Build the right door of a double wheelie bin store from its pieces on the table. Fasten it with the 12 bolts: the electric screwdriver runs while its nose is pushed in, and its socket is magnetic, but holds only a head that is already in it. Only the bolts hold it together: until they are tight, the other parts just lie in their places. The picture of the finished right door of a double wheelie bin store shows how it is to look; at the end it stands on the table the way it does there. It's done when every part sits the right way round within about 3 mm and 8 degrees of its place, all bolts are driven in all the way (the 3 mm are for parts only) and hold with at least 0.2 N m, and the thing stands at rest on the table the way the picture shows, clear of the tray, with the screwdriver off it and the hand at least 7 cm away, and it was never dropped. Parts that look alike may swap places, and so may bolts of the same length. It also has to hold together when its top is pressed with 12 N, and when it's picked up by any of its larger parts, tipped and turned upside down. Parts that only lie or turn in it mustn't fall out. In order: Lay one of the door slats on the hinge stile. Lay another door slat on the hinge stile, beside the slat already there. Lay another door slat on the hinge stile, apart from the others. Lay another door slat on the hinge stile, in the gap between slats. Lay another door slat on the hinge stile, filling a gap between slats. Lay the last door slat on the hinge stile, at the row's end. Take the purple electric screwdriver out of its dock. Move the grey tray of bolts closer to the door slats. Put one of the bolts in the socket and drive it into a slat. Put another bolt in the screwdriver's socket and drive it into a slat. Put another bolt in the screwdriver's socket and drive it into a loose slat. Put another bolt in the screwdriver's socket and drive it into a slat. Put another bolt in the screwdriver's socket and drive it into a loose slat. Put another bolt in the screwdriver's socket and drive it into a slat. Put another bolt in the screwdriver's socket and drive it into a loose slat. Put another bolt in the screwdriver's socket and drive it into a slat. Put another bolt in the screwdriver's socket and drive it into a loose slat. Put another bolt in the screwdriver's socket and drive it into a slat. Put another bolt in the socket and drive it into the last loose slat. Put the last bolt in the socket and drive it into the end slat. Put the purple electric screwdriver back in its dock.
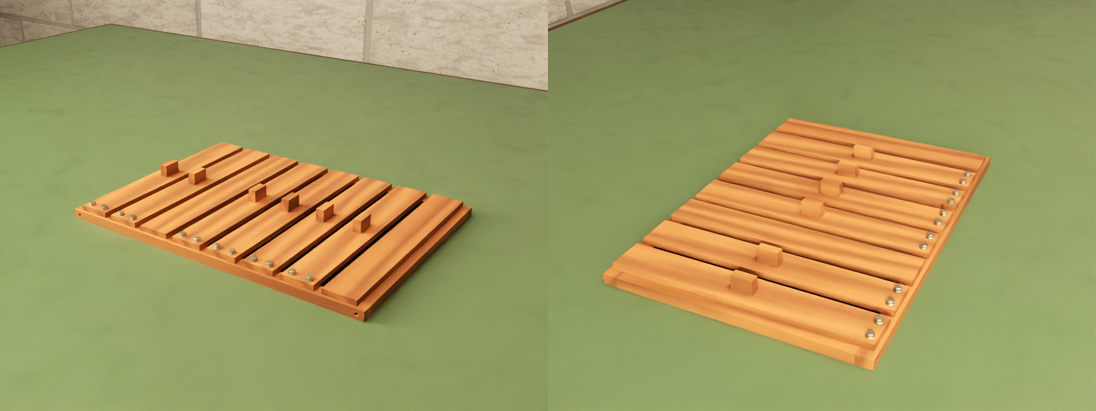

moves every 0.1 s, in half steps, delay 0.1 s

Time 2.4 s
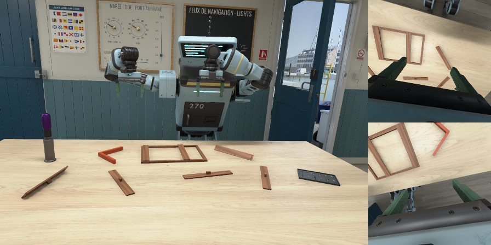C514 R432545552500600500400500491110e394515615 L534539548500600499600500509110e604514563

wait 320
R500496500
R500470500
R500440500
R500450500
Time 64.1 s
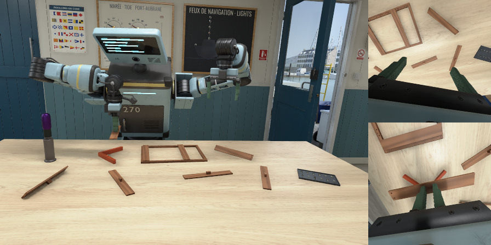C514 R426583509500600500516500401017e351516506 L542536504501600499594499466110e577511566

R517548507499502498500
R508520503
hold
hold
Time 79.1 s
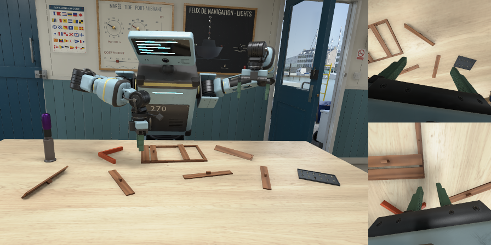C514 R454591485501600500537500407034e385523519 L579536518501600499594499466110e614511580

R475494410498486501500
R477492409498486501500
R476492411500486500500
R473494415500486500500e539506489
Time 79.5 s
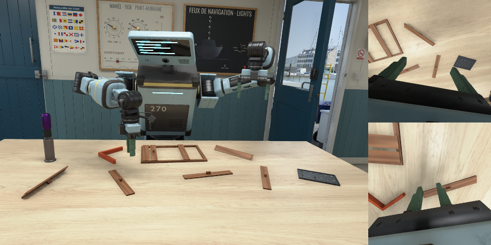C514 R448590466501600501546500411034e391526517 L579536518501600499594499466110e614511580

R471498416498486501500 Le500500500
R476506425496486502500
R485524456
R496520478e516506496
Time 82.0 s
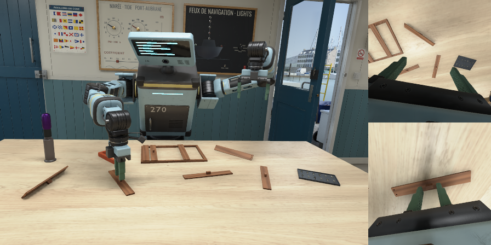C514 R443607451500600500554500416034e402538514 L579536518501600499594499466110e613512580

R503510501
R501504502
hold
hold
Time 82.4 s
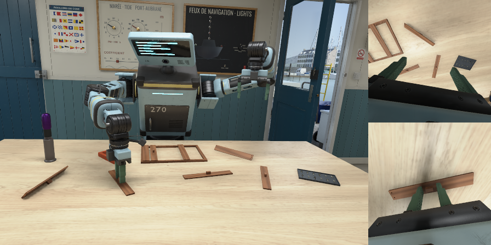C514 R444609451500600500554500416034e402539514 L579536518501600499594499466110e613512580

R499500498500500500466
hold
hold
hold
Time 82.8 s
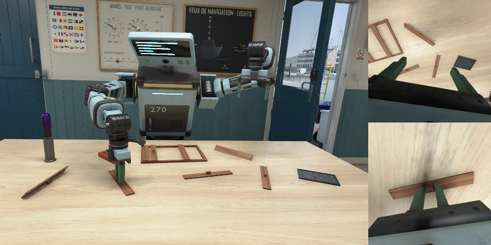C514 R443609451500600500554500416019e402539514 L579536518501600499594499466110e613512580

hold
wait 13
R500496500
R500482500
R504466503e496476500
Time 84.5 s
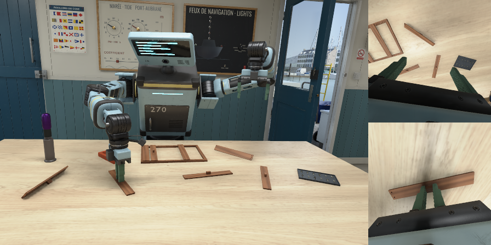C514 R443607451500600500554500416017e402538514 L579536518501600499594499466110e613512580

R508452512500502500500
R514448529500504500500
R524460557500508500500
R532478582500512500500e459468512
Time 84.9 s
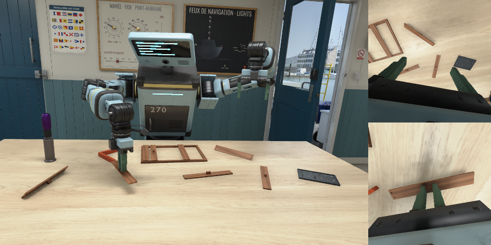C514 R446598455501600500552499415017e399533514 L579536518501600499594499466110e613512580

R538490593502514499500 Le500498500
R541494596502516499500e475478508
R539502597503516501500
R542490593500516500500
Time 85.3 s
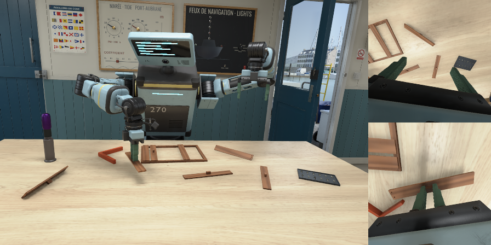C514 R454596475500600499543499410017e391528517 L579536518501600500594499466110e614512580

R541496596502516499500e497484504
R539496597502516499500 Le500500500
R538496595502514499500e509484500
R538498593503514501500
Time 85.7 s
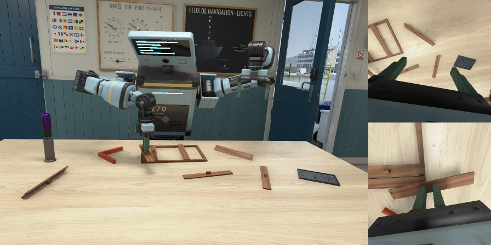C514 R462595495500600499531499405017e390524518 L579536518501600500594499466110e614511580

R541490591500516500500
R540496594500516500500e531484496
R540494594500514500500
R536498585502514499500
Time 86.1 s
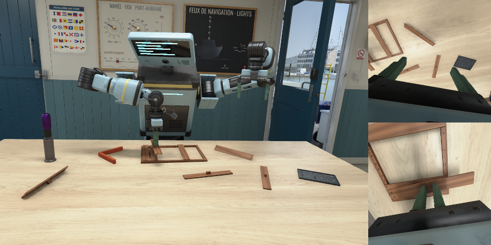C514 R471594515500600499521499402017e395521517 L579536518501600500594499466110e613512580

R524510557502510499500
R512524528
R504520509
hold
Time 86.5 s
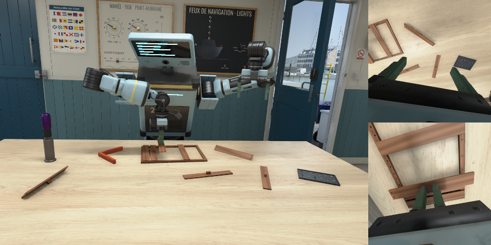C514 R475597526500600500515500401017e401521515 L579536518501600499594499466110e613512580

hold
hold
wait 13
R500506500
R497516499
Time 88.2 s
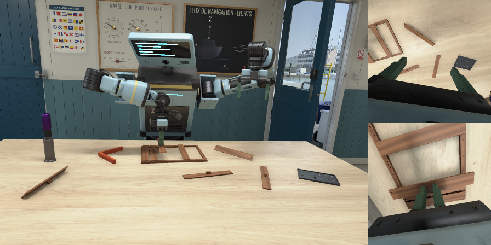C514 R475597525500600500515500401017e401522515 L579536518501600499594499466110e613512580

R497528499
R499534498e504512498
R499530498 Le501496502
R500520500e504510498
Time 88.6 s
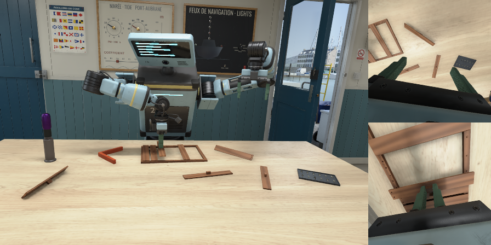C514 R475602525500600500515500401017e402524515 L579536518501600499594499466110e613513579

R502510499 Le502488504
Re499512498
hold
R499506503
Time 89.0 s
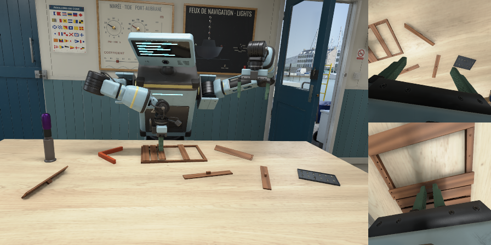C514 R475605525501600499515499401017e403525515 L579535518501600499594499466110e613511580

hold
hold
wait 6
R500504500502500499500
R500506500
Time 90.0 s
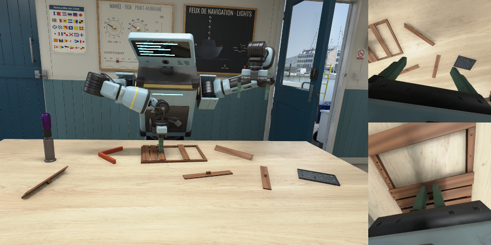C514 R475606525500600500515500401017e402526515 L579536518501600499594499466110e613512580

hold
hold
hold
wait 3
R500500500500500500515
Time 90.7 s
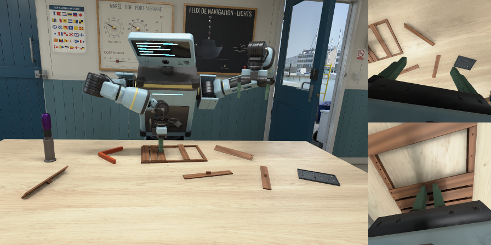C514 R475606525501600501515500401017e402526515 L579536518501600499594499466110e613512580

hold
hold
hold
R500498500
R500480500
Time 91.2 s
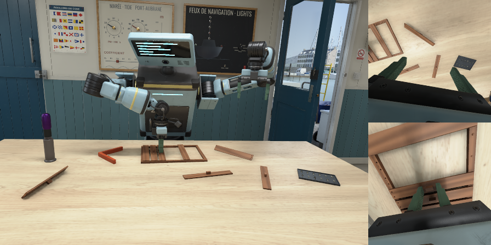C514 R475606525501600501515500401032e402526515 L579536518501600499594499466110e613512580

R500458500
R500446500
R498448501
R498466501
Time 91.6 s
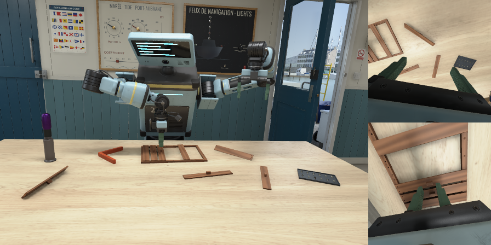C514 R475596525501600500515500401032e400521516 L579536518501600499594499466110e613512580

R498486501
hold
hold
hold
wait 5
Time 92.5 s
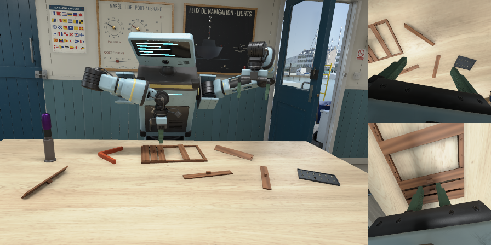C514 R475594525501600501515500401032e400520516 L579536518501600499594499466110e613512580

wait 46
L500506496500504500460
L502520481500516500460
L504540464500532500460
L507560447500548500460
L511574436500558500460
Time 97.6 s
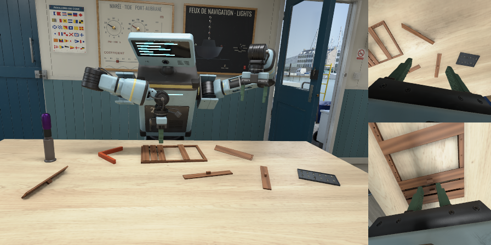C514 R475594525501600500515500401032e400520516 L580540514500600499589499455077e613513578

L512576434500562500471e489518465
L511576432498562501500
L513576433498564501500
L513576433500562500500
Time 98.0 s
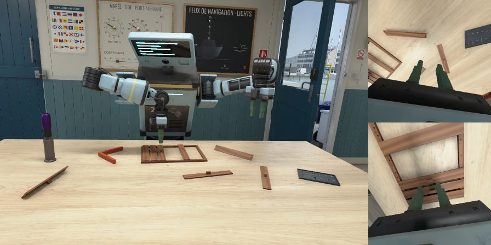C514 R475594525501600500515500401032e400520516 L582556500500600500561500421034e611517570

L513576431497562499500
L512576429497562499500e471522452
L512576429497564499500
L510574430498562501500
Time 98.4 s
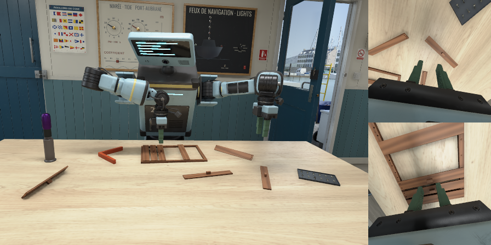C514 R475594525501600500515500401032e400520516 L585574484500600500513500401034e603524557

L509578437500558500500
L507574447499550498500
L504558467497528499500
L502536486
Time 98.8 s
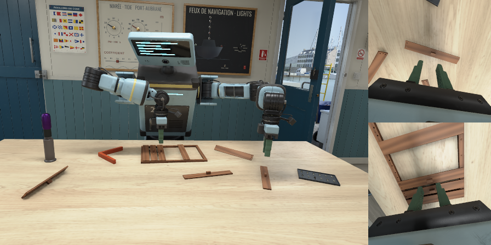C514 R475595525501600501515500401032e400520516 L587591472500600501474501403034e596532547

L503516496
hold
L500500500500500500500
hold
L500500500
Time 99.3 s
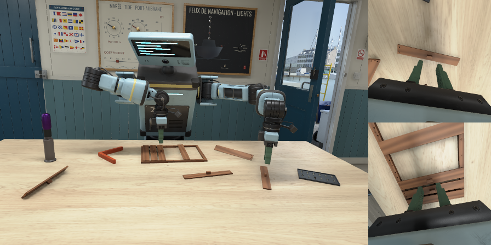C514 R475594525501600501515500401032e400520516 L587594471500600500473500404034e596533547

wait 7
L500508500
L501522502e500502500
L501538502
L501552502499500498500
L501554502
